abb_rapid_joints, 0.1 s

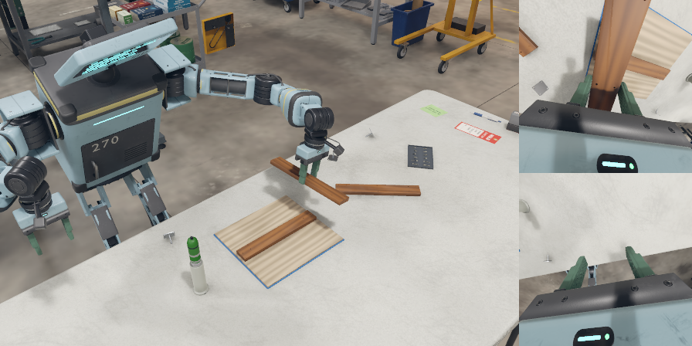R joints 115 61 -71 106 -85 108 -134, 471 -341 283, 0 0 -100, 1 -100 0, 70. L joints 103 52 -69 68 89 -95 20, 587 417 169, -1 -19 -98, 10 -98 19, 46. Torso joints 413. Base. Camera 1487 -430 1122, -65 47 -60, 61 79 -4
T_ROB_R: MoveAbsJ [115.4,61.3,-70.7,106.4,-84.8,107.9,-134.4], vmax, fine, tool0;
T_ROB_R: g_MoveTo 69.9;
T_ROB_L: MoveAbsJ [102.6,52.3,-68.7,67.9,89.0,-94.6,20.1], vmax, fine, tool0;
T_ROB_L: g_MoveTo 46.2;
Set_torso [413.0];
Set_base [0.0,0.0,0.0];

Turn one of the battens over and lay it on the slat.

T_ROB_R: MoveAbsJ [115.3,61.2,-70.8,106.4,-84.7,107.8,-134.3], vmax, fine, tool0;
T_ROB_L: MoveAbsJ [103.1,50.4,-73.4,62.6,82.0,-91.6,12.2], vmax, fine, tool0;
T_ROB_L: g_MoveTo 36.4;
